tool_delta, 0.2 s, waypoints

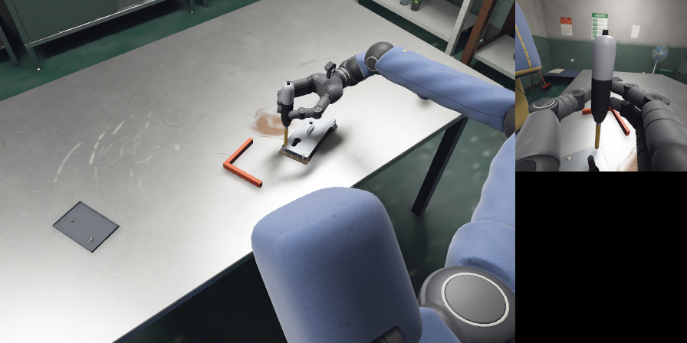R 84 828 940, -79 6 -61, -61 0 79, 26, tips 0 -26 176, 15 23 178, -15 23 177. Base. Camera 997, 0 76 65, 100 0 0

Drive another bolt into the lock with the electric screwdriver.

R497499499500500500485t500527489i500477491m500477491 B500500500
